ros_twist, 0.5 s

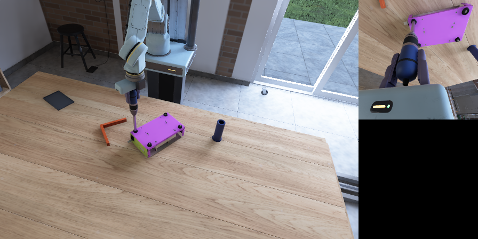R 662 118 259, 0 -1 -100, -86 51 -1, 34. Base. Camera 1325 432 825, -71 -14 -69, -26 96 7

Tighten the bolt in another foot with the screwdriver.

twist: {linear: {x: -0.001, y: -0.001, z: -0.002}, angular: {x: 0.00, y: 0.00, z: 0.00}}
gripper: {position: 0.000}
cmd_vel: {linear: {x: 0.000, y: 0.000}, angular: {z: 0.000}}
